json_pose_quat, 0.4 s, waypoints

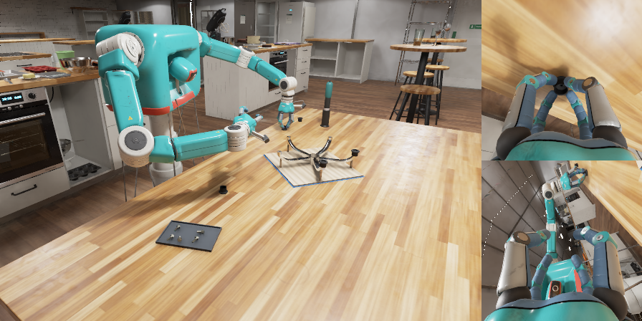R 403 -82 187, 0 100 0, -93 0 -38, 50, tips 0 -31 123, 32 0 123, 0 32 123, -32 0 124. L 498 389 23, -1 0 -100, 86 -51 0, 20, tips 0 14 123, 19 0 123, 0 -20 123, -19 0 123. Base. Camera 623 -1159 512, -21 89 -41, 97 23 0
{"right": {"position": [0.403, -0.082, 0.187], "rotation": [0.587, -0.586, 0.395, 0.396], "gripper": 0.050, "thumb": [0.000, -0.031, 0.123], "index": [0.032, 0.000, 0.123], "middle": [0.000, 0.032, 0.123], "ring": [-0.032, 0.000, 0.124]}, "left": {"position": [0.498, 0.389, 0.023], "rotation": [0.001, -0.870, -0.493, 0.002], "gripper": 0.020, "thumb": [0.000, 0.014, 0.123], "index": [0.019, 0.000, 0.123], "middle": [0.000, -0.020, 0.123], "ring": [-0.019, 0.000, 0.123]}, "base": [0.000, 0.000, 0.000]}

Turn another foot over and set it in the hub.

{"right": {"position": [0.402, -0.082, 0.187]}, "left": {"position": [0.498, 0.384, 0.036], "rotation": [-0.008, -0.872, -0.490, 0.001], "gripper": 0.022, "thumb": [0.000, 0.015, 0.123], "index": [0.012, 0.000, 0.123], "middle": [0.000, -0.021, 0.123], "ring": [-0.020, 0.000, 0.123]}}
